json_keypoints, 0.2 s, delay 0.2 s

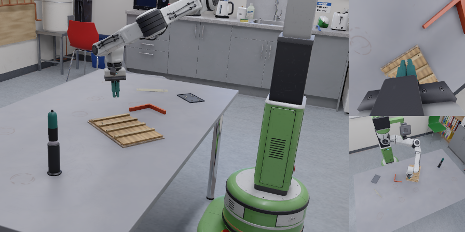R 670 171 115, -5 -3 -100, -83 -56 6, 6. Base. Camera -172 1807 682, 30 -89 -34, -94 -34 7
{"arm": {"points": [675.9, 174.9, 234.6, 680.9, 178.2, 114.1, 659.2, 163.6, 115.6]}, "base": [0.0, 0.0, 0.000]}

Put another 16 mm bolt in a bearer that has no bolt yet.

{"arm": {"points": [622.0, 269.7, 231.2, 638.3, 259.9, 112.1, 617.2, 246.4, 113.0]}}
